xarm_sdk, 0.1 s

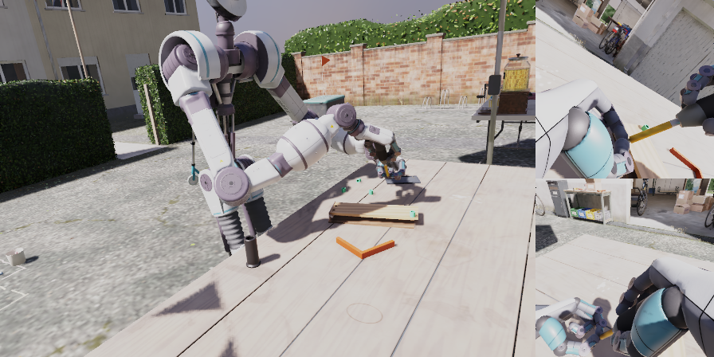R 569 193 980, -11 50 -86, 97 23 1, 25, tips 23 36 153, 33 79 153, 8 82 153. L 568 255 870, 11 -92 -38, -99 -13 2, 0, tips 24 -50 133, 28 -66 135, 9 -56 78. Base. Camera 1056 -1065 1352, -61 73 -31, 78 61 -11
right.set_servo_cartesian([569.2, 192.5, 980.1, 179.3, -31.0, 103.4])
right.set_gripper_position(175)
right.move_thumb(23.4, 35.7, 152.8)
right.move_index(33.5, 79.0, 153.4)
right.move_middle(8.4, 82.2, 153.0)
left.set_servo_cartesian([568.1, 254.9, 869.9, 176.8, -67.8, -79.6])
left.set_gripper_position(0)
left.move_thumb(24.5, -50.4, 133.1)
left.move_index(27.6, -66.0, 135.4)
left.move_middle(8.6, -55.6, 78.4)
base.move(0.0, 0.0, 0.0)

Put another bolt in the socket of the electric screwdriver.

right.set_servo_cartesian([567.4, 195.2, 975.4, 179.3, -30.9, 103.4])
right.set_gripper_position(67)
right.move_thumb(24.5, 61.8, 143.8)
right.move_index(31.5, 68.4, 149.9)
right.move_middle(8.4, 68.6, 147.2)
left.set_servo_cartesian([567.7, 252.9, 871.4, 177.1, -67.8, -79.9])
left.set_gripper_position(3)
left.move_thumb(25.9, -55.3, 130.2)
left.move_index(28.2, -62.0, 133.7)
left.move_middle(8.5, -55.6, 78.7)
base.move(0.1, -0.2, 0.0)
